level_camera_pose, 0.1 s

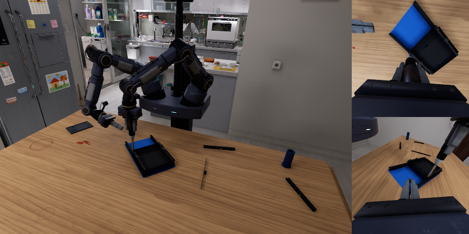R -311 620 1050, 88 37 -30, -18 -33 -93, 2. L -215 540 912, 0 100 1, 93 0 -38, 32. Base. Camera 723, 1 46 89, 100 -3 0
R422655513588537470482467407002 L446635478500600501593500462032 B500500500

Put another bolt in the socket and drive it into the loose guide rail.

R433653506592520467469485406005 L446636478500600501593500462000
